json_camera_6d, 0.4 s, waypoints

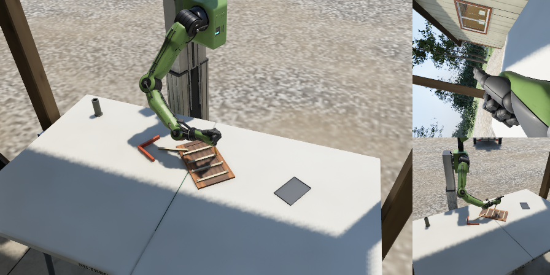R 81 -44 1567, 88 -48 1, 40 72 -57, 0, tips 65 95 80, 23 34 63, 5 31 58, -12 30 58. Base. Camera 1197, -1 -76 -65
{"arm": {"position": [0.081, -0.044, 1.567], "rotation": [-0.264, -0.503, -0.823, 0.398, 0.721, -0.568], "gripper": 0.000, "thumb": [0.065, 0.095, 0.080], "index": [0.023, 0.034, 0.063], "middle": [0.005, 0.031, 0.058], "ring": [-0.012, 0.030, 0.058]}, "base": [0.000, 0.000, 0.000]}

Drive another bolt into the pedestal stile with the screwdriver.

{"arm": {"position": [0.075, -0.033, 1.557], "rotation": [-0.296, -0.433, -0.852, 0.400, 0.754, -0.522], "gripper": 0.000, "thumb": [0.064, 0.096, 0.080], "index": [0.022, 0.039, 0.060], "middle": [0.005, 0.036, 0.056], "ring": [-0.012, 0.033, 0.052]}, "base": [0.000, 0.000, 0.000]}
